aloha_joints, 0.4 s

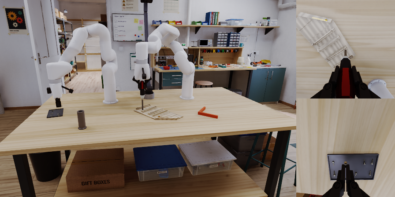R joints 74 -4 -139 145 -4 32 -163, 229 -682 822, 1 1 -100, 98 19 1, 2. L joints -58 -35 102 107 37 70 32, 338 -106 953, -1 1 -100, 0 -100 -1, 28. Camera 1562 -283 1245, -94 17 -30, 17 98 0
[-1.011, -0.618, 1.777, 1.861, 0.643, 1.224, 0.559, 0.32, 1.289, -0.072, -2.426, 2.527, -0.069, 0.567, -2.841, 0.02]

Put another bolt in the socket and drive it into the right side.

[-0.999, -0.619, 1.776, 1.884, 0.649, 1.200, 0.553, 0.00, 1.336, 0.059, -2.274, 2.537, 0.205, 0.778, -2.827, 0.00]
